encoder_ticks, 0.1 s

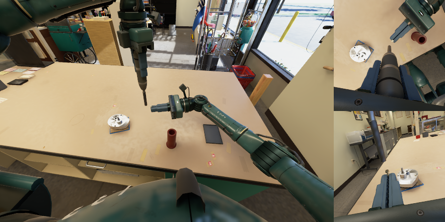R joints 53 11 -58 64 -47 62 -87, 484 122 148, -24 97 -6, 97 24 1, 2. L joints 118 32 -95 86 -67 102 10, 473 148 327, -1 1 -100, -71 -71 0, 32. Torso joints 328. Base. Camera 111 11 500, 72 10 -69, 14 -99 0
2646,2169,1386,2775,1508,2755,1060,2,3386,2412,970,3027,1284,3207,2164,32,328,0,0,2048

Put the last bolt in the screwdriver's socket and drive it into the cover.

2641,2163,1382,2786,1501,2729,1071,3,3387,2412,971,3026,1285,3208,2164,0,328,0,0,2048
